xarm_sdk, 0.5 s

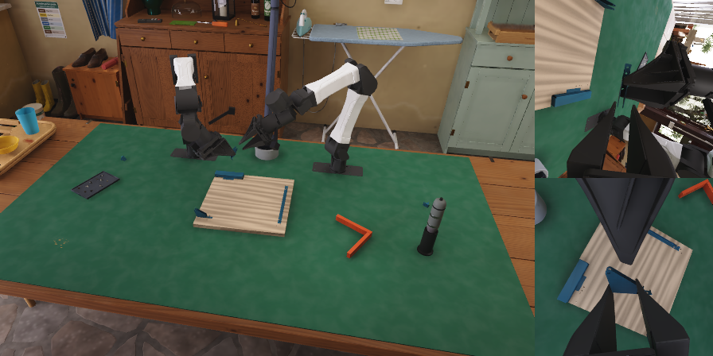R 300 -70 186, -10 53 -85, 76 59 28, 32. L 282 -30 206, 16 -83 -53, 8 -53 85, 21. Camera 1441 267 916, -80 -15 -58, -18 98 0
right.set_servo_cartesian([300.3, -70.5, 185.8, 161.6, -27.0, 136.5])
right.set_gripper_position(360)
left.set_servo_cartesian([281.5, -29.7, 205.7, 122.2, -1.2, 10.3])
left.set_gripper_position(244)

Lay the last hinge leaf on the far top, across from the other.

right.set_servo_cartesian([299.9, -70.3, 185.7, 161.6, -27.0, 136.5])
right.set_gripper_position(247)
left.set_servo_cartesian([289.1, -38.0, 195.6, 122.6, -1.0, 10.4])
